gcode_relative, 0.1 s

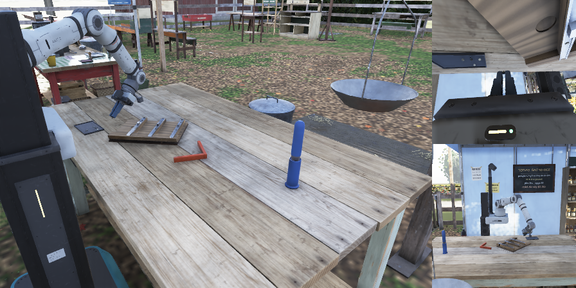R 350 -395 80, -24 70 -67, -95 -30 3, 5. Base. Camera -1024 8 578, 73 -53 -44, -59 -81 0

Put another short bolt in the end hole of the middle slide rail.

G91 G1 X-7.3 Y-17.0 Z3.3 A-2.8 B-1.7 C2.4 S4.4
